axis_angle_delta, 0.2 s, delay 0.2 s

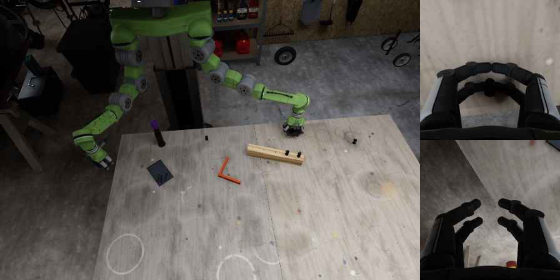R 560 -370 137, 0 -1 -100, 50 87 -1, 28, tips 18 -22 147, 18 22 147, -18 22 147, -18 -22 147. L 360 700 15, 15 -3 -99, -17 -98 0, 0, tips 18 8 131, 18 -5 131, -18 -12 131, -18 12 131. Base. Camera 1278 241 1286, -59 -3 -81, 4 100 -7

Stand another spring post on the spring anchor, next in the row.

right position: 0.0 0.0 0.0; thumb: 0.0 0.0 0.0; index: 0.0 0.0 0.0; middle: 0.0 0.0 0.0; ring: 0.0 0.0 0.0
left position: 0.0 0.0 0.9; rotation: -0.18 -0.98 0.00 29.7; thumb: 0.0 -0.2 0.0; index: 0.0 0.2 -0.2; middle: 0.0 0.3 -0.1; ring: 0.0 -0.3 -0.1
base: 0.0 0.0 0.0
